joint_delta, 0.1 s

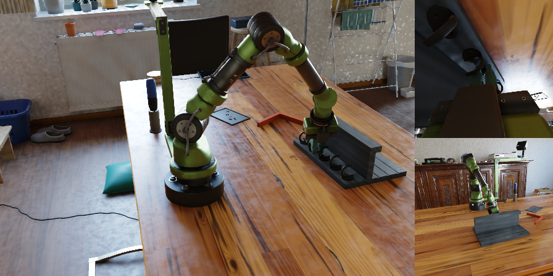R joints 26 35 33 112 -7 34 92, 417 79 795, 12 33 -94, -98 21 -6, 12. Camera -171 -1057 1447, 18 88 -44, 97 -22 -4

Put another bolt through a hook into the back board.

R500500500500500501500510
